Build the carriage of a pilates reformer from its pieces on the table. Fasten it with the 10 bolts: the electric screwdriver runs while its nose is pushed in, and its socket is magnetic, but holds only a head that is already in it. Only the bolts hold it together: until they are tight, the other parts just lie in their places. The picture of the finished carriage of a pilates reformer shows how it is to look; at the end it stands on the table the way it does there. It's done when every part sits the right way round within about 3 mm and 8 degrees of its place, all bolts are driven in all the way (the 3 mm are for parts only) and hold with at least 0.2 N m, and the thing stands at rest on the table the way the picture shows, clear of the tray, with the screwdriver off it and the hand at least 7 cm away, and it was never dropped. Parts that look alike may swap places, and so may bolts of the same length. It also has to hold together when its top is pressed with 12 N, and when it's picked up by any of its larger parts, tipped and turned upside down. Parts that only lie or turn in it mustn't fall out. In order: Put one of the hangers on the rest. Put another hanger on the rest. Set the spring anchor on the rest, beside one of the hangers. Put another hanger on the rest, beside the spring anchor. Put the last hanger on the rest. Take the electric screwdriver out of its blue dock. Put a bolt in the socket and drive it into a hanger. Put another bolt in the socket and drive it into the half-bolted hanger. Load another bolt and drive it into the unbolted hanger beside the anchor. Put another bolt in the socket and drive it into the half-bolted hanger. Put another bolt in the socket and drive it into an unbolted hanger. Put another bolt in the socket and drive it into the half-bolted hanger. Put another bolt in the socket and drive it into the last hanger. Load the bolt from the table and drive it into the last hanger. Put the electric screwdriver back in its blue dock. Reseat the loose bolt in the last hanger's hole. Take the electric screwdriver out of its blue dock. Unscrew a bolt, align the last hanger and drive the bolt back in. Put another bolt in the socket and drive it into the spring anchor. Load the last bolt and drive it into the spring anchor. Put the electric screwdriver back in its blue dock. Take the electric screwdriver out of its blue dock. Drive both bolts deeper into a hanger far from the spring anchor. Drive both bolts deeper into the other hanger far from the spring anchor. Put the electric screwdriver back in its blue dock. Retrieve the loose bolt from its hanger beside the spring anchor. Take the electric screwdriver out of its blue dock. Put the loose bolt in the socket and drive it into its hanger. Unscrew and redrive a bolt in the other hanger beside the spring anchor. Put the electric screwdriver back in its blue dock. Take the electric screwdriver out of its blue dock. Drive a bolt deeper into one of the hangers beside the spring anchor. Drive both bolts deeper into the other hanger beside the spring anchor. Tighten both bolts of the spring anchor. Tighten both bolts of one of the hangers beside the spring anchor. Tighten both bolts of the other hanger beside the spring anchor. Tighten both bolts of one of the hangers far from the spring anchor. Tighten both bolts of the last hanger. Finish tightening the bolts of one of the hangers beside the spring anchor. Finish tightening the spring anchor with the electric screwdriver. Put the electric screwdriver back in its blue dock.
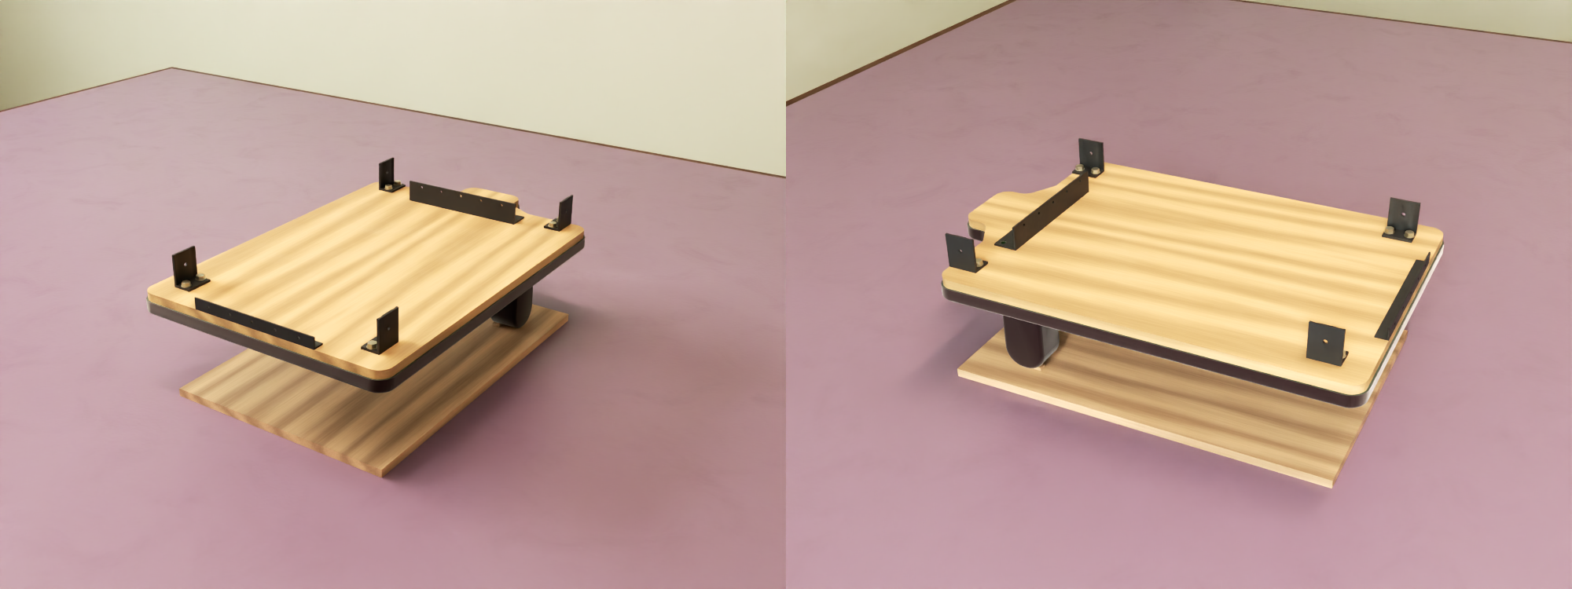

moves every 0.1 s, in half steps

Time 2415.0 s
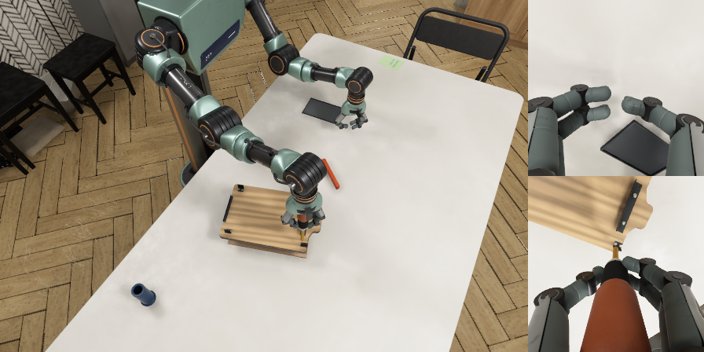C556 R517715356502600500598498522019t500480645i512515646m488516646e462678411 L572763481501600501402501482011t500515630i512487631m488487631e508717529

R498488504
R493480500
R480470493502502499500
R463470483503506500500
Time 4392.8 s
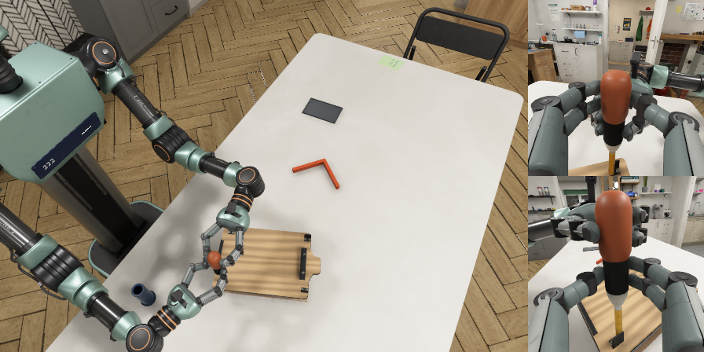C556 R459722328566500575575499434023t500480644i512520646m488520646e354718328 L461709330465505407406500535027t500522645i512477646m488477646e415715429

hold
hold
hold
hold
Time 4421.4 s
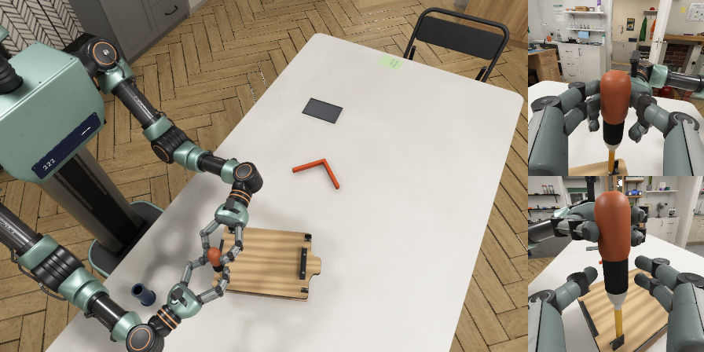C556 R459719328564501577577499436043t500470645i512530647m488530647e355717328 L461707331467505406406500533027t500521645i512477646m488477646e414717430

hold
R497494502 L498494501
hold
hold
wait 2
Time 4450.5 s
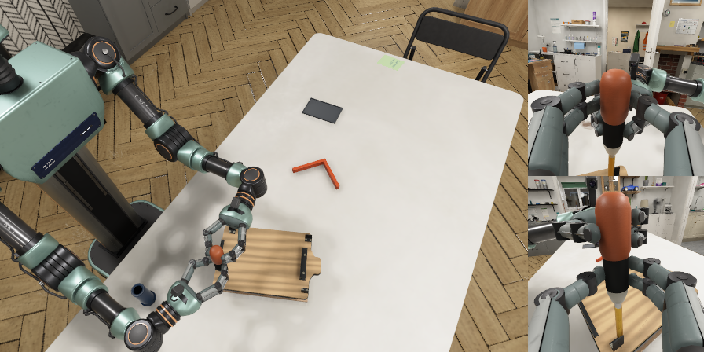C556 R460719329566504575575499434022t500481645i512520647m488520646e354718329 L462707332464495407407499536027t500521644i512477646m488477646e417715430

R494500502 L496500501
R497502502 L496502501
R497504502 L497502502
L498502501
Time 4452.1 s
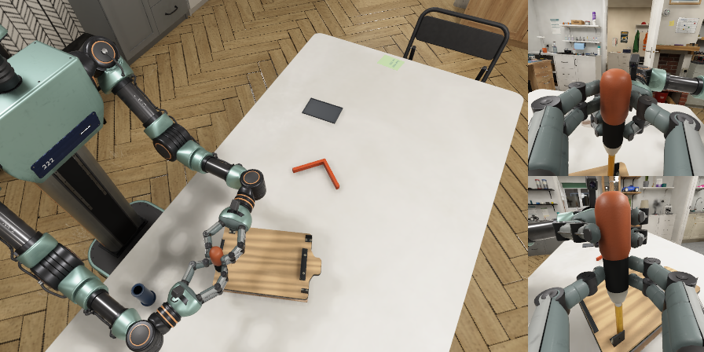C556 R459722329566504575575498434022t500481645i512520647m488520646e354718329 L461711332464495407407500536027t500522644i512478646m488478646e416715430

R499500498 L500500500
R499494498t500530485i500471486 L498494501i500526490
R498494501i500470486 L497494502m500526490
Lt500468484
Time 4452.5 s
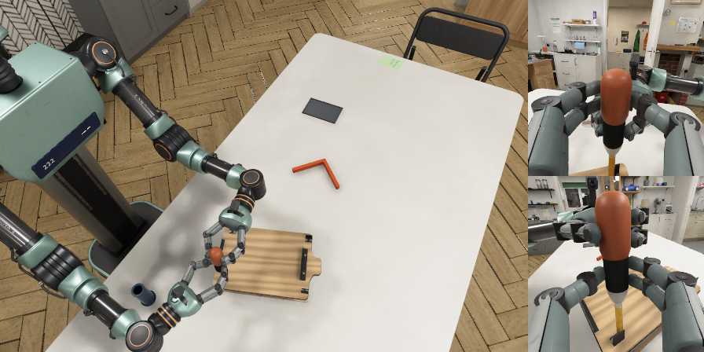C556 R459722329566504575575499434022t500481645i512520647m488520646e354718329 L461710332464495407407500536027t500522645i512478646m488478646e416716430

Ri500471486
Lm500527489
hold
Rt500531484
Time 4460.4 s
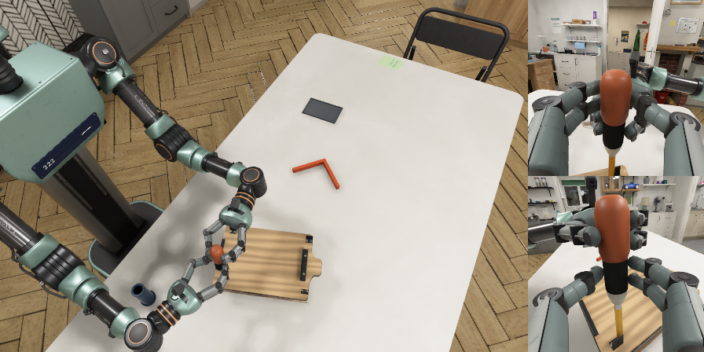C556 R460719329566506575575499434028t500477646i512522646m488521647e355717329 L462708332464496407407500536026t500521644i512478646m488478646e416716430

Rt500526489i500481494m500484494
Rt500535481i500473489m500475489
hold
Rt500533482i500473489m500475489
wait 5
Rt500532483
hold
hold
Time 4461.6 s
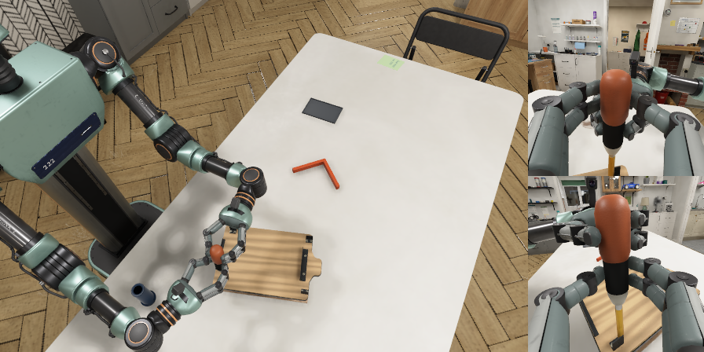C556 R460719329566506575575499434023t500480645i512520646m488520646e355718329 L462708332464496407407500536026t500521644i512478646m488478646e416716430

hold
Li500527489
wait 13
Rm500475488
hold
hold
hold
hold
hold
hold
Ri500473488
hold
hold
hold
hold
hold
hold
hold
hold
hold
hold
hold
Li500527488
hold
hold
R497498502 L497496502
R495498504 L495498504
R494498505 L494498505
R495500504 L495498504
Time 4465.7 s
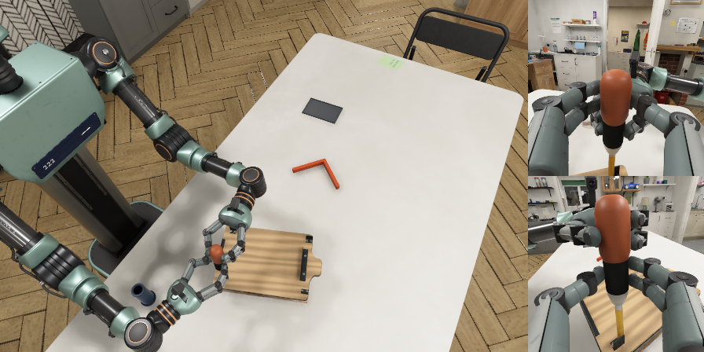C556 R460719330566506575575499434023t500480645i512520646m488520646e354718329 L461708332464496407407500536026t500521644i512478646m488478646e416716430

L497498502
L498498501
R497500502 L498500501
R497502502m500474488
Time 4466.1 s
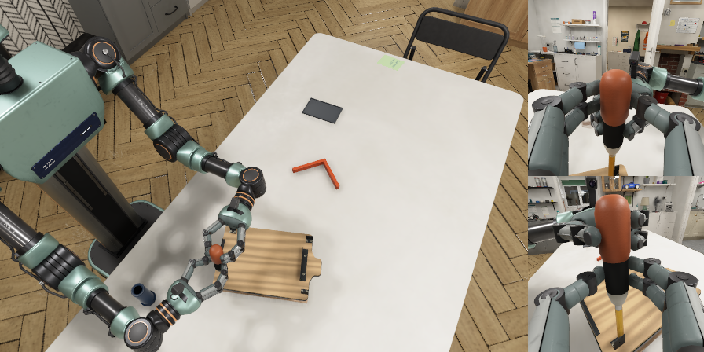C556 R460719330566506575575499434023t500481645i512520646m488520646e354718329 L461708332464496407407500536026t500521644i512478646m488478646e416716430

R497502502t500531484 L497502502
R498502501
R498502501 L497502502
R497502502
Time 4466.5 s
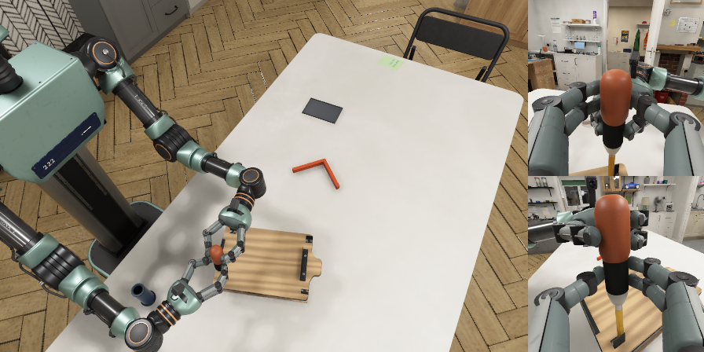C556 R460720330566505575575499434023t500480645i512520646m488520646e354718329 L461709332464496407407500536026t500521644i512478646m488478646e416716430

R497504502 L497504502
R497508502 L498506501
R500510503 L498510501
R500512503 L500510500
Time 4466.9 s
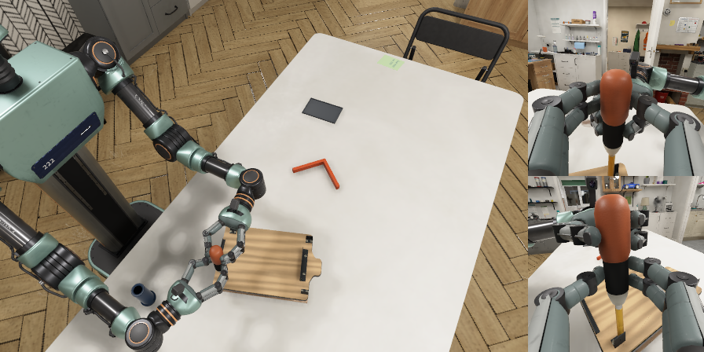C556 R459721330566505575575498434023t500480645i512520646m488520646e354718329 L461710332464495407407500536026t500521644i512478646m488478646e416716430

L500510500
L500504500
R499500498 L500500500
R499494498 L500494500
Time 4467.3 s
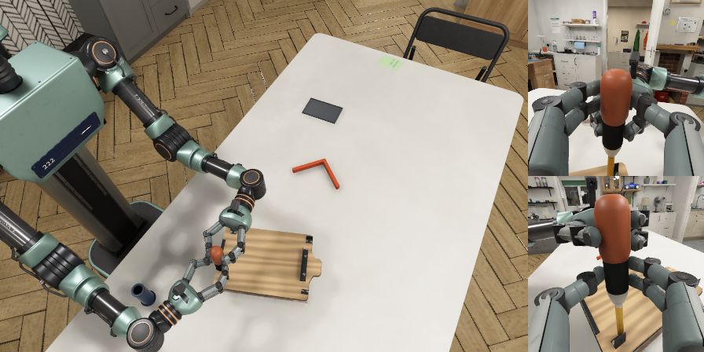C556 R460722330566505575575498434023t500480645i512520646m488520646e354718329 L461711332464495407407500536026t500521644i512478646m488478646e416716430

R497492500 L498492501
hold
L497494502
hold
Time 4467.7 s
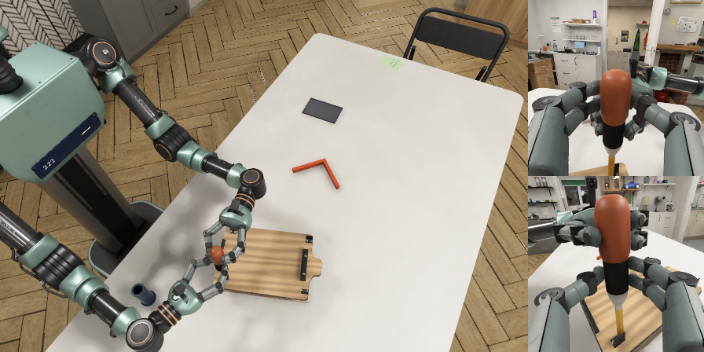C556 R460721330566505575575499434023t500480645i512520646m488520646e354718329 L461710332464496407407500536026t500521644i512478646m488478646e416716430

hold
hold
hold
hold
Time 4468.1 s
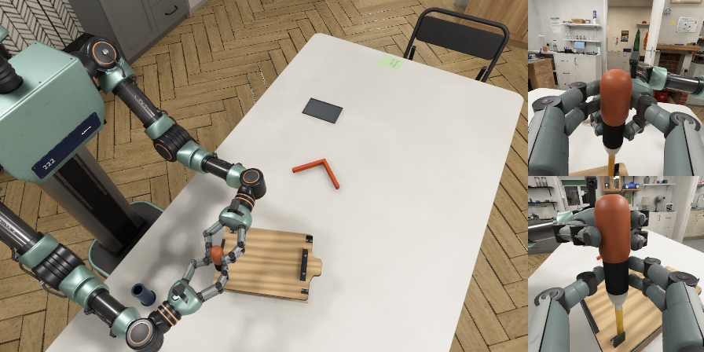C556 R460721330566505575575499434023t500480645i512520646m488520646e354718329 L461710332464496407407500536026t500521644i512478646m488478646e416716430

hold
hold
Rt500527487i500476490m500478490
R497496500500496500500t500512496i500490497m500490497 L497496502500494500500
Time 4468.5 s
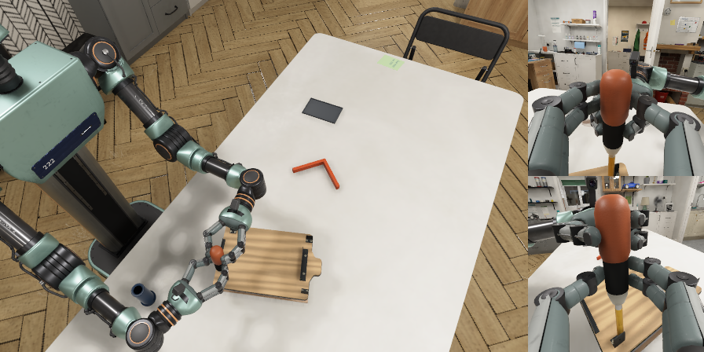C556 R460721330566505575575499434023t500480645i512520646m488520646e354718329 L461710332464496407407500536026t500521644i512478646m488478646e416716430

R497496500499488498500t500499500i500501500m500501500 L497496502500488500500
R497494500t500498500i500502500m500502500 L494494502
R498494501500494500500t500497500i500503500m500503500 L496494501498494501500
Rt500497500i500503500m500503500
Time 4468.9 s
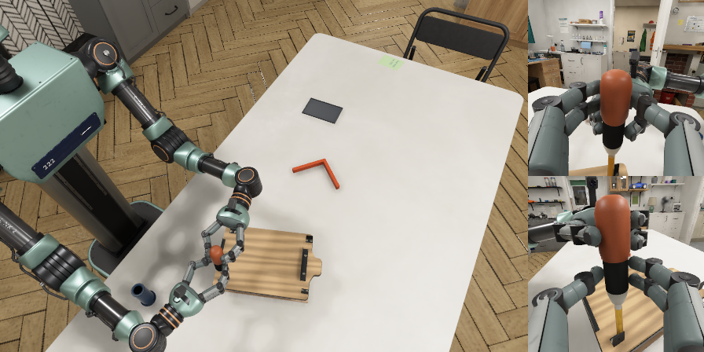C556 R460721330561505579579498439028t500477645i512522646m488523646e357715327 L461710332470496405405499531026t500521644i512478646m488478646e412719431

Rt500492500i500507500m500507500 L497494502
R497496502
R497494502 L497492502
hold
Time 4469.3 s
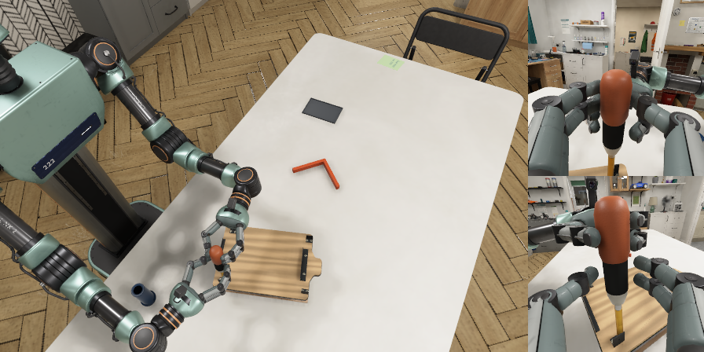C556 R460721330561505579579499439042t500470645i512529646m488529646e357715327 L461710332470496405405499530026t500521644i512478646m488478646e412719431

R497494502t500499500i500501500 L497490502
R497494502 L497490502
R497492502 L497490502
R497492502500504500500 L500492503500504500500
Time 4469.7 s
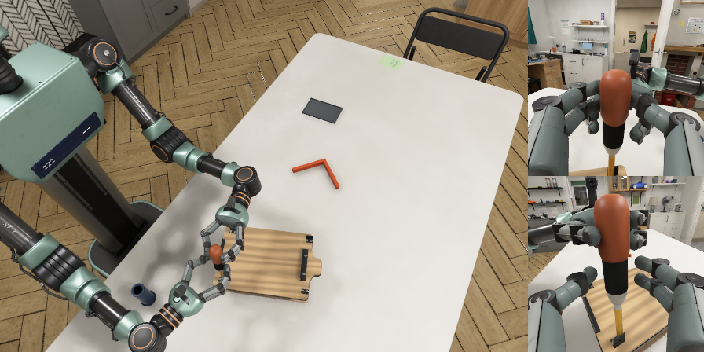C556 R459720330561505579579499439043t500469645i512529646m488530646e357715327 L461708332470495405405499530026t500521644i512478646m488478646e412719431

R497492502500506500500 L501492502500506500500
R497492502500508500500 L501492502500508500500
R497490502499508498500 L498490501499508498500
R495494504500506500500 L498492501499506498500
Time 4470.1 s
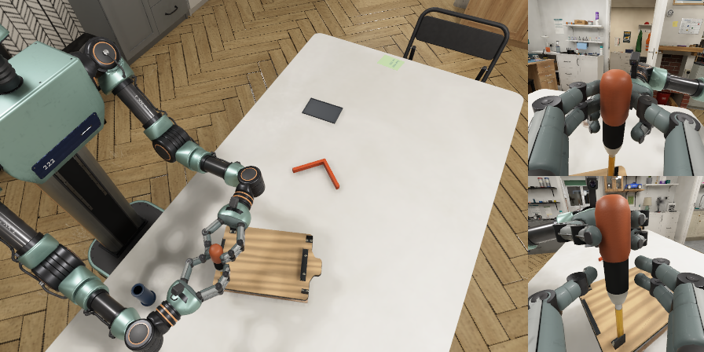C556 R459719330565505576576498435043t500469645i512529646m488530646e355718329 L461707332465495406406499535026t500521644i512478646m488478646e415717430

R498496504
hold
hold
hold
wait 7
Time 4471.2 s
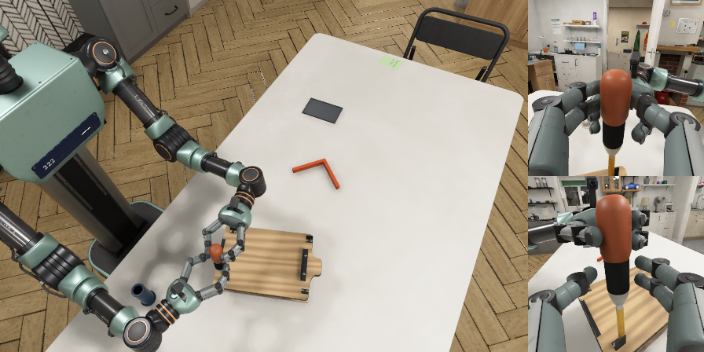C556 R459718330566505575575499434043t500469645i512529646m488530646e354718329 L461707332464495407407500536026t500521644i512478646m488478646e416716430

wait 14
R498496501t500497500i500503500m500503500
R498492501t500494500i500507500m500506500 L497490502
R497486502i500506500 L497484502
R496480501499500498500 L497478500502500499500
R494476499500500497500 L496474498504500499500
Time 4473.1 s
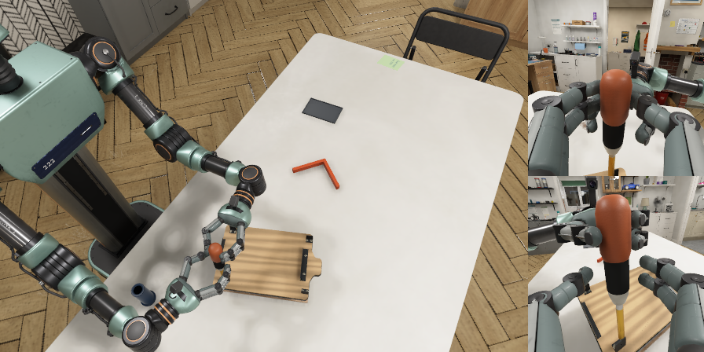C556 R459716330566505575575499434054t500464645i512535646m488535646e354718329 L461705332464496407407500536026t500521644i512478646m488478646e416716430

R498478497503502498500 L494474495506500498500
R498486497505502496500 L494482495506500498500
R499494498505500496500 L495492496505500496500
R497500500 L499500498503500498500
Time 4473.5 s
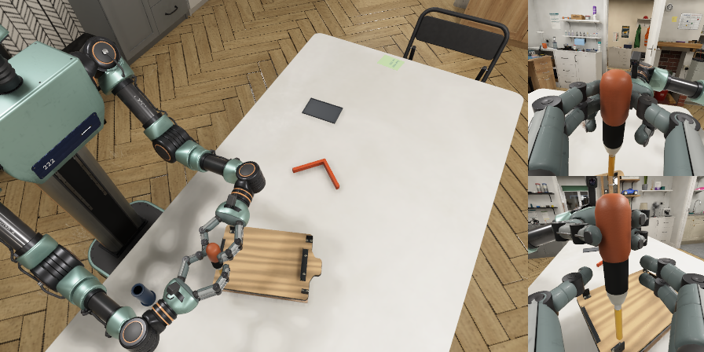C556 R459714329566502575575499434055t500464645i512536646m488535646e354718329 L461702331464500407407500536026t500521644i512478646m488478646e416715429

R498502501
L498498501
L497496502
hold
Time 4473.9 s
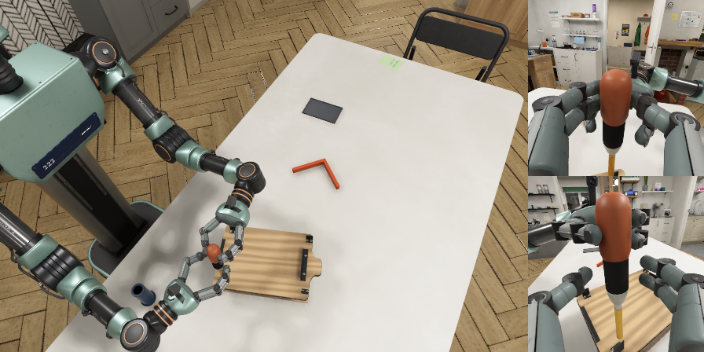C556 R459714329566502575575499434055t500464645i512536646m488535646e354718328 L461703330464501407407500536026t500521644i512478646m488478646e416715428

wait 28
Lt500470485
hold
hold
hold
hold
hold
hold
hold
hold
hold
hold
hold
hold
hold
hold
hold
hold
hold
Rt500504500i500496500m500496500
R498502504t500505500i500495500m500495500 L498500504
R499506506502500499500 L498506504
R499512506t500503500 L498512504
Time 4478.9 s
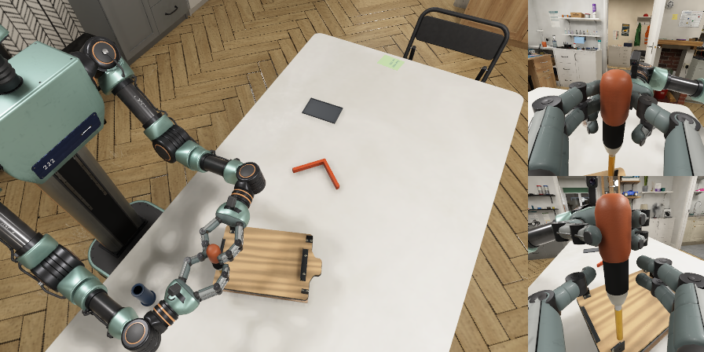C556 R459715329566501575575499434046t500468645i512531646m488531646e354718329 L461704331464501407407500536026t500521644i512478646m488478646e416715429

R498516504t500511498i500492499m500492499 L500516503
R498516504t500521493i500484496m500484496 L500514503
R498512504t500531487i500475492m500475492 L497510502
Rt500529487i500475492m500475492 L497502502
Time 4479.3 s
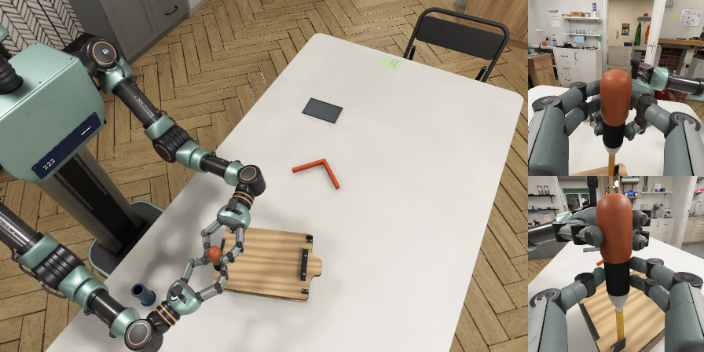C556 R459719330566501575575499434023t500481642i512522644m488521644e354718329 L461707331464501407407500536026t500521644i512478646m488478646e416716429

Ri500477492m500477492
Rt500526488
Rm500477492
R498498501m500477491
Rt500526487
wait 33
Rm500476491
hold
hold
hold
hold
hold
hold
hold
hold
hold
hold
Rm500476490
hold
hold
hold
hold
hold
Rt500526488
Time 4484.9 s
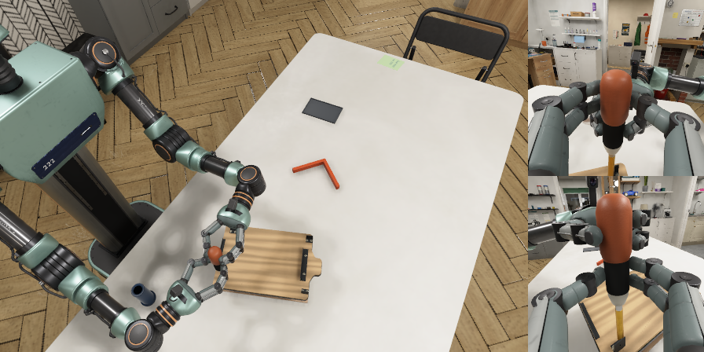C556 R459719330566501575575499434023t500481643i512521645m488521645e354718329 L461707331464501407407500536026t500521644i512478646m488478646e416716429

hold
L497498502
R496500501t500526487 L496500501
hold
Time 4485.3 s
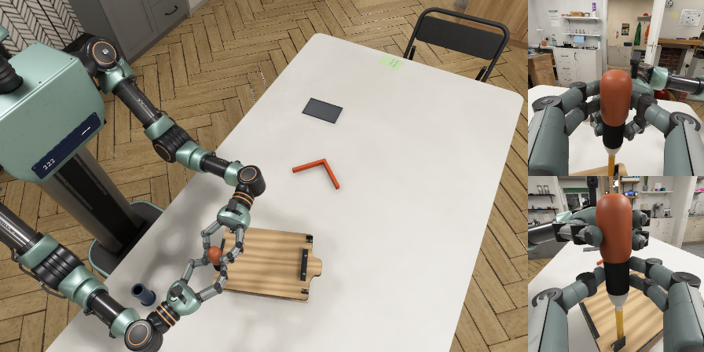C556 R459719329566501575575499434023t500481643i512521645m488521645e354718329 L461708331464501407407500536026t500521644i512478646m488478646e416716429

R496500501 L497500500
R498500501 L498500501
R498502501 L498502501
R498502501
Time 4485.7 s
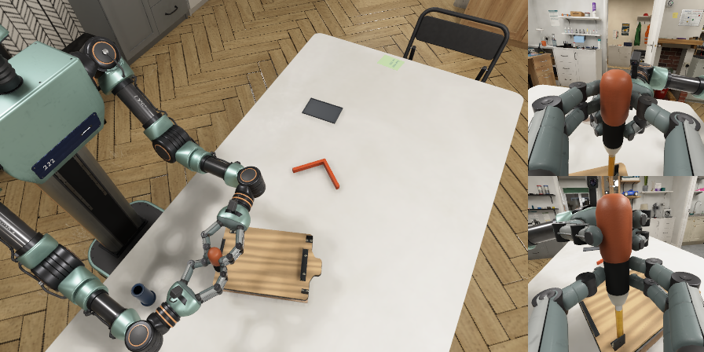C556 R459720329566501575575499434023t500481643i512521645m488521645e354718329 L461708330464501407407500536026t500521644i512478646m488478646e416716429

R498502501 L498502501
R497502502 L497502502
R497502502 L497502502
R497502502 L498502504i500527488
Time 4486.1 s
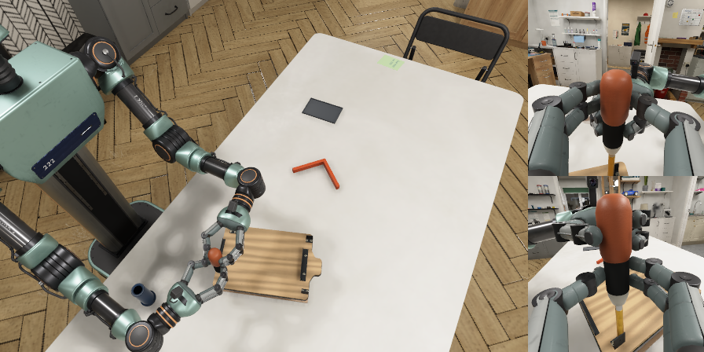C556 R459721329566501575575499434023t500481643i512521645m488521645e354718329 L461709330464501407407500536026t500521644i512478646m488478646e415716429

R498504501 L500502503
R497506502 L498504501
R497510502 L498508501
R497510502 L498510501
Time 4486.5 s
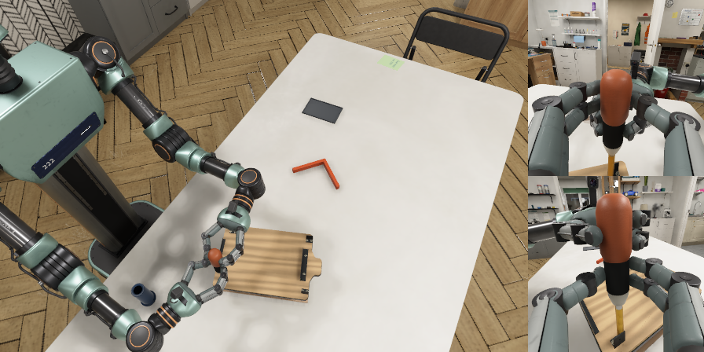C556 R459722329566500575575498434023t500481643i512521645m488521645e354718329 L460710330464501407407500536026t500521644i512478646m488478646e416716429

L500506503
R498502501 L500500503
R498498501 L500496503
R498494501 L498492501
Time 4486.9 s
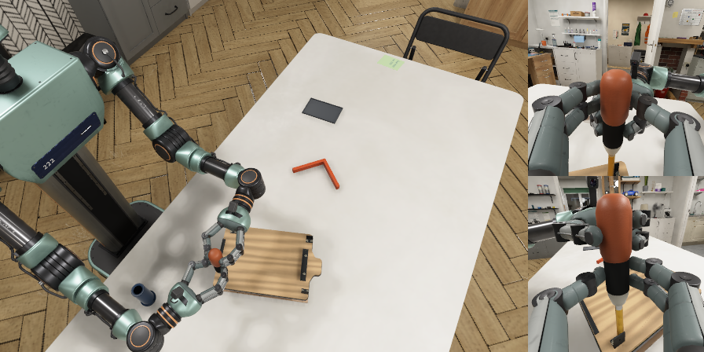C556 R459722329566501575575499434023t500481643i512521645m488521645e354718329 L461710331464501407407500536026t500521644i512478646m488478646e416716429

hold
R496496501 L497494502
L497492502
hold
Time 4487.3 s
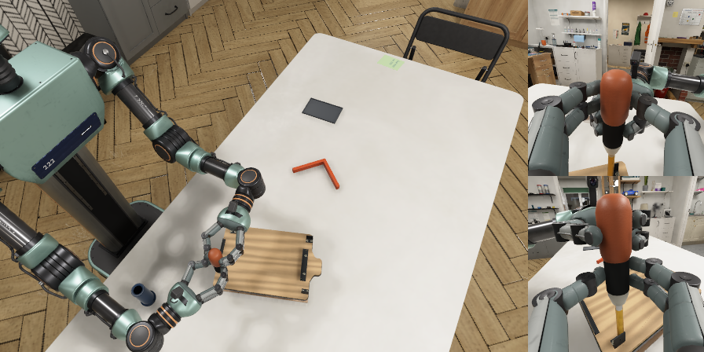C556 R459722329566501575575499434023t500481643i512521645m488521645e354718329 L461710330464501407407500536026t500521644i512478646m488478646e415716429

R497496502
hold
hold
hold
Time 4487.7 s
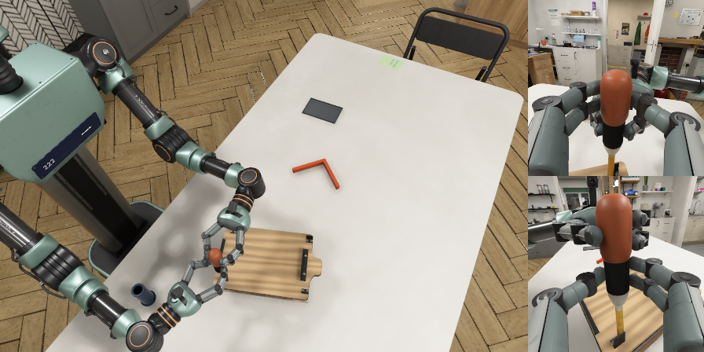C556 R459721329566501575575499434023t500481643i512521645m488521645e354718329 L461710330464501407407500536026t500521644i512478646m488478646e415716429

hold
hold
Lt500484494i500514495m500513496
L497496502t500499500i500501500m500501500
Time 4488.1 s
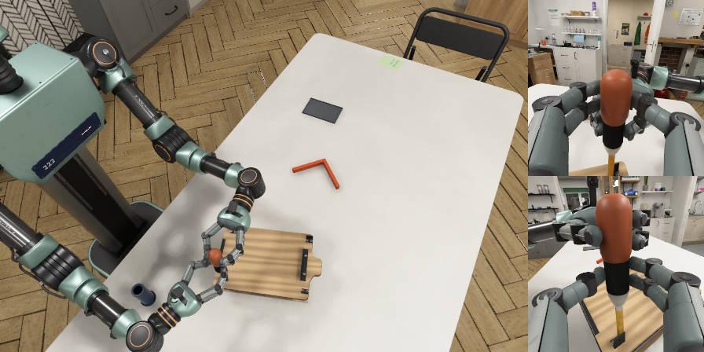C556 R459721329566501575575499434023t500481643i512521645m488521645e354718329 L461710330464501407407500536027t500522644i512478646m488478646e415716429

Ri500478492 Lt500501500i500499500m500499500
Lt500502500i500497500m500497500
Lt500503500i500497500m500497500
R498498501 L498498501t500506500i500493500m500493500
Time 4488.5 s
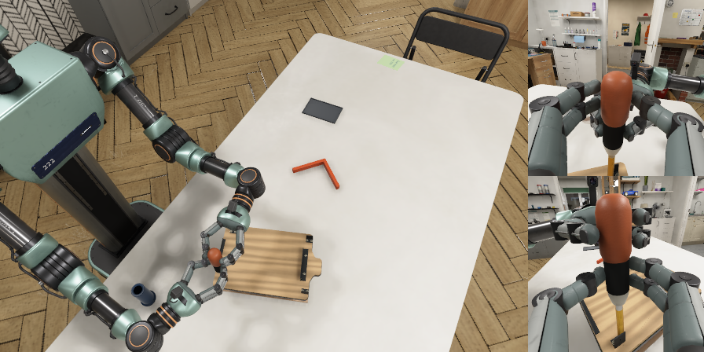C556 R459721329566501575575499434023t500481643i512521645m488521645e354718329 L460709331464501407407500536034t500526645i512475646m488475646e415716429

Lt500507500m500494500
hold
hold
hold
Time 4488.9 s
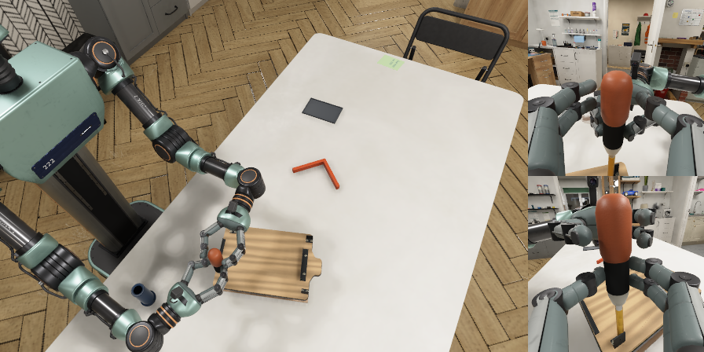C556 R459721329566501575575499434023t500481643i512521645m488521645e354718329 L461710330464501407407500536045t500532645i512470646m488469646e415716429

L498498504
L499498506498500501500
L499498508496500501500
L500498510496500501500
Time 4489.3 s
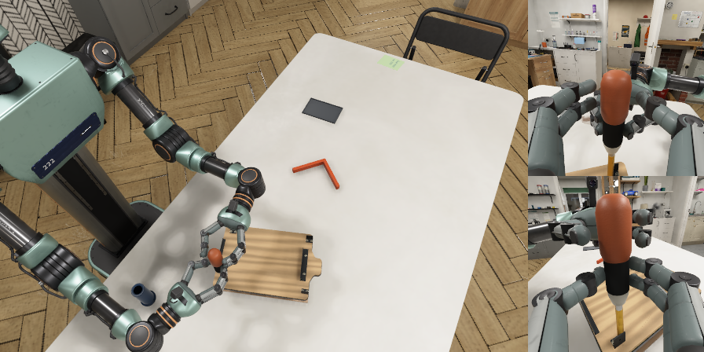C556 R459721329566501575575499434023t500481643i512521645m488521645e354718329 L461710331464499407407500536046t500532645i512469646m488469646e415716430

L500498507496500501500
hold
hold
hold
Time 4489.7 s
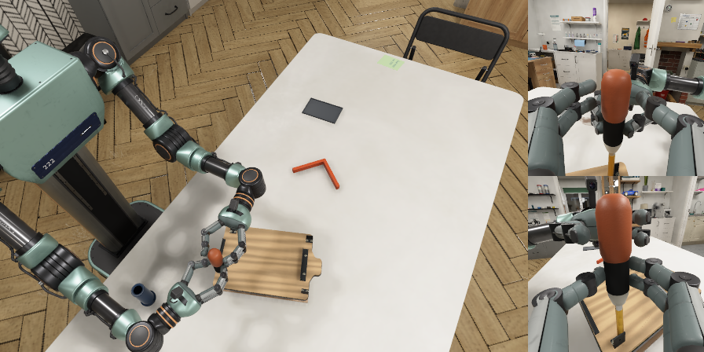C556 R459721329566501575575499434023t500481643i512521645m488521645e354718329 L461710332464498407407500536046t500532645i512469646m488469646e416716430

Lt500496500i500505500m500505500
hold
hold
Lt500496500i500505500m500504500
